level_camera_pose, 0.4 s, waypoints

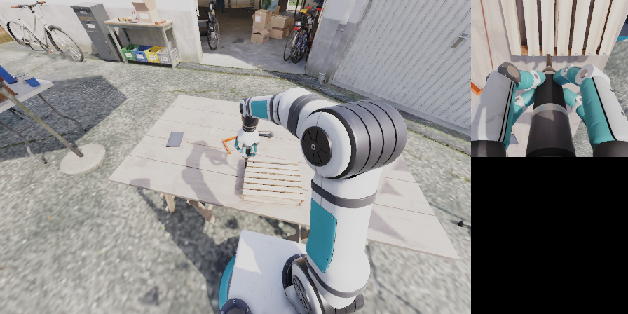R 57 593 509, 0 100 -2, -86 -1 -50, 28, tips 0 -23 145, 22 -8 145, 13 18 145, -13 17 144, -21 -7 145. Base. Head 13 51. Camera 1577, 0 78 63, 100 0 0
R514648377500600498414499450028t500500500i500500500m500500500r500500500l500500500 B500500500 E500500

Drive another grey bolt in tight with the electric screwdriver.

R515648378500600498414499450014t497529481i463511470m480469472r522468469l538512470
